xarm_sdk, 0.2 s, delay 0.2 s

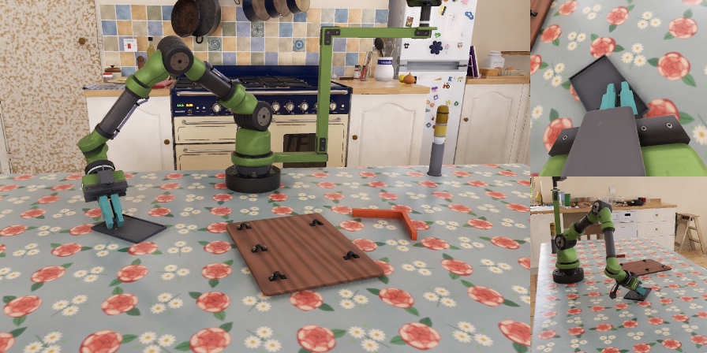R 307 -343 24, 68 34 -66, 45 -89 1, 12. Camera 1259 -83 433, -95 9 -31, 9 100 1
arm.set_servo_cartesian([307.4, -342.7, 24.3, 178.9, -48.9, 27.8])
arm.set_gripper_position(109)

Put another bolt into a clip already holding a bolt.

arm.set_servo_cartesian([306.0, -343.9, 22.0, 180.2, -53.0, 26.8])
